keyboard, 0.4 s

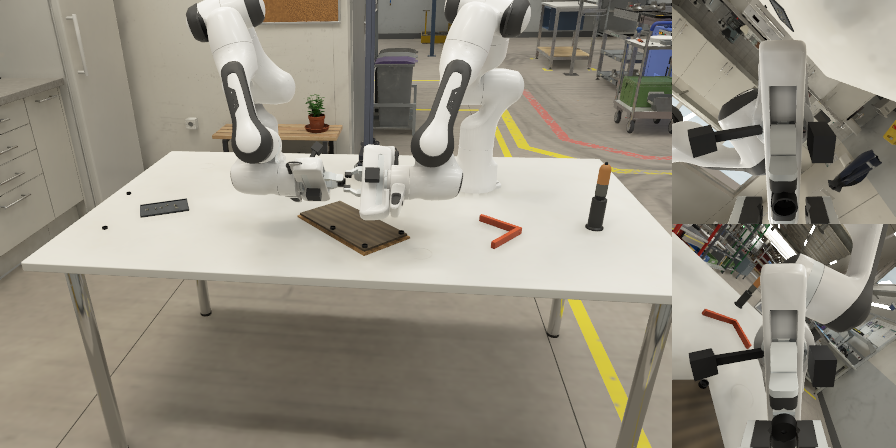R -4 498 1337, 99 0 -14, -10 -71 -70, 15. L 21 498 1333, -99 0 14, -10 71 -70, 27. Camera 1439, -1 42 91, 100 3 0

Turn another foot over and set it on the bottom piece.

R> x6 L> x16
